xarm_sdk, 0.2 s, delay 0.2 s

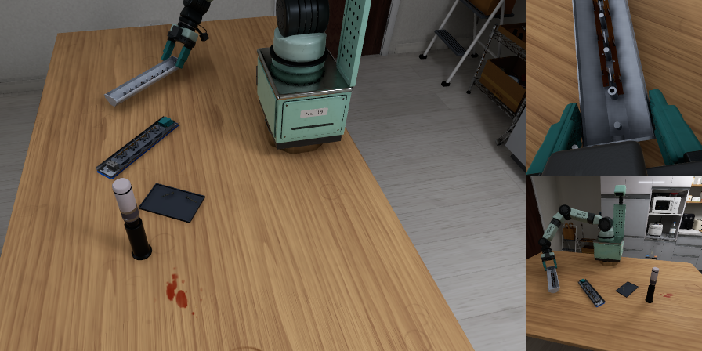R 348 -403 70, 51 44 -74, 62 -78 -4, 66. Camera 345 1025 859, -17 -70 -70, -98 22 2
arm.set_servo_cartesian([348.4, -403.4, 70.1, -177.0, -42.2, 36.3])
arm.set_gripper_position(595)

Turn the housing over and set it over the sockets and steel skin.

arm.set_servo_cartesian([340.2, -381.2, 105.7, -164.5, -33.9, 40.1])
arm.set_gripper_position(494)
